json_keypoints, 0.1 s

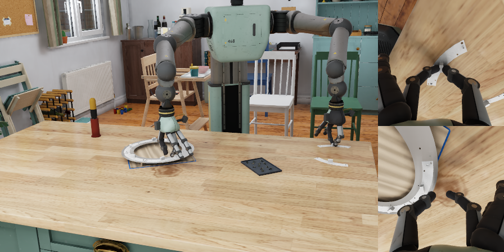R 649 -458 65, 2 0 -100, 85 53 2, 20, tips 0 -20 145, 23 102 129, 0 18 146, -23 101 131. L 604 261 20, 0 0 -100, 99 11 0, 3, tips 0 12 145, 23 -99 132, 0 -9 146, -23 -98 133. Base. Camera 2177 -644 622, -94 17 -28, 18 98 -4
{"right": {"points": [645.7, -457.5, 184.8, 631.6, -468.2, 64.4, 665.7, -446.9, 65.3], "thumb": [0.0, -19.8, 144.8], "index": [23.0, 102.2, 129.0], "middle": [0.0, 18.0, 146.3], "ring": [-23.0, 100.9, 130.7]}, "left": {"points": [603.8, 261.0, 140.4, 615.2, 262.8, 20.4, 592.0, 260.2, 20.4], "thumb": [0.0, 11.6, 144.6], "index": [23.0, -98.6, 132.2], "middle": [0.0, -9.5, 146.4], "ring": [-23.0, -98.4, 132.6]}, "base": [0.0, 0.0, 0.000]}

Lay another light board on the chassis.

{"right": {"points": [645.7, -457.3, 184.8, 631.5, -468.0, 64.4, 665.7, -446.8, 65.2], "thumb": [0.0, -19.7, 144.9], "index": [23.0, 102.2, 128.9], "middle": [0.0, 17.3, 146.2], "ring": [-23.0, 103.2, 128.5]}, "left": {"points": [603.7, 261.0, 140.4, 613.5, 262.6, 20.4, 593.6, 260.3, 20.5], "thumb": [0.0, 4.1, 141.0], "index": [23.0, -92.6, 137.2], "middle": [0.0, 2.5, 140.9], "ring": [-23.0, -92.4, 137.6]}}
